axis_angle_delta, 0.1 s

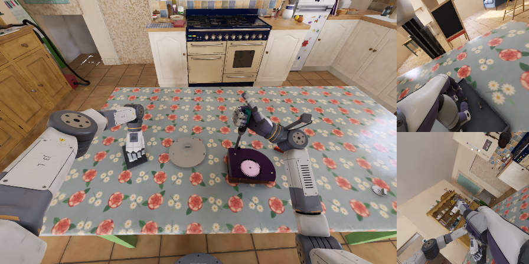R 505 -109 1065, -28 94 18, 95 25 19, 0, tips 68 94 79, 22 42 73, 5 38 70, -11 35 67, -27 38 68. L 557 318 766, -3 17 -99, 98 20 0, 5, tips 18 -32 107, 18 -61 108, 6 -44 74, -10 -40 66, -21 -39 60. Base. Camera 130 0 1394, 68 0 -73, 0 -100 0

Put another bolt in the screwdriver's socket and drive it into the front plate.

right position: 0.0 0.0 0.0; rotation: -0.90 -0.44 0.01 0.3; thumb: -0.4 0.2 0.0; index: 0.0 0.0 -0.3; middle: 0.0 0.1 -0.6; ring: 0.0 0.2 -0.4; little: 0.0 0.1 -0.4
left position: -0.1 0.0 -0.6; rotation: -0.85 -0.51 0.12 0.1; gripper: 0.5; thumb: 0.0 0.0 0.0; index: 0.0 0.0 0.0; middle: 0.0 0.0 -0.1; ring: 0.0 0.0 0.0; little: 0.0 0.0 0.0
base: 0.0 0.0 0.0
